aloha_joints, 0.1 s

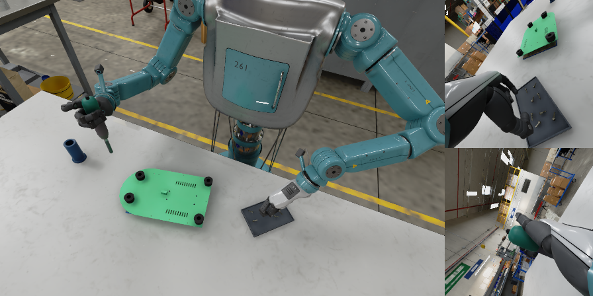R joints 5 26 10 106 124 -36 22, 500 -261 1086, 24 88 40, 97 -24 -4, 0, tips 64 96 79, 21 44 88, 5 37 74. L joints 52 62 -79 119 38 -42 31, 414 200 813, 0 1 -100, -78 63 0, 32, tips 16 -15 109, 16 -81 114, 7 -44 74. Torso joints 312. Base. Camera 790 129 1490, -61 -19 -77, -38 92 7
[0.908, 1.074, -1.383, 2.071, 0.668, -0.725, 0.539, 0.34, 0.016, -0.015, 0.109, 0.016, -0.081, 0.114, 0.007, -0.044, 0.074, 0.080, 0.461, 0.182, 1.858, 2.168, -0.628, 0.381, 0.00, 0.064, 0.096, 0.079, 0.021, 0.044, 0.088, 0.005, 0.037, 0.074, 0.312, 0.000, 0.000, 0.000]

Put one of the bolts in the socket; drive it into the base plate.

[0.918, 1.101, -1.457, 2.017, 0.777, -0.587, 0.319, 0.20, 0.017, -0.025, 0.106, 0.017, -0.071, 0.107, 0.007, -0.044, 0.074, 0.117, 0.456, 0.071, 1.910, 2.106, -0.567, 0.432, 0.00, 0.064, 0.096, 0.080, 0.022, 0.043, 0.078, 0.006, 0.038, 0.066, 0.312, 0.000, 0.000, 0.000]
